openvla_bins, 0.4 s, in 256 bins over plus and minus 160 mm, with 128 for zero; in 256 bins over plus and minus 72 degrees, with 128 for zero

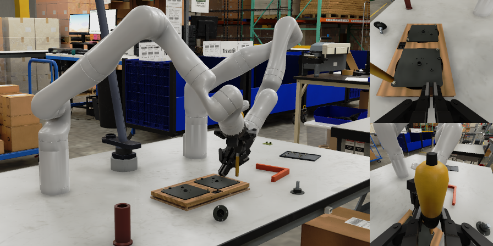R 171 50 1638, 22 33 92, 97 6 -25, 31. L 137 159 1741, -51 78 -36, -70 -13 70, 5. Camera 1275, 1 -98 -18

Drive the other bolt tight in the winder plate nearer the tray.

88 94 122 128 128 128 0 128 124 127 128 128 128 21
